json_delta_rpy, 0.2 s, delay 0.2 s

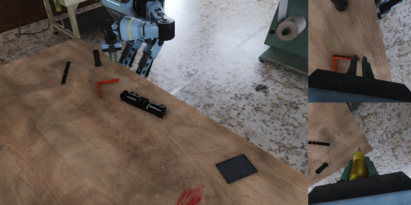R 397 -289 303, 0 0 -100, -35 -94 0, 35. L 408 278 118, 0 0 -100, -82 57 0, 15. Base. Camera 1101 1266 879, -53 -50 -68, -69 73 1

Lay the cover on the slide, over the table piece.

{"right": {"grip": 0.23}, "left": {"position": {"x": 27.5, "y": -33.4, "z": -7.4}, "rotation": {"roll": 0.0, "pitch": 0.1, "yaw": -12.7}}}
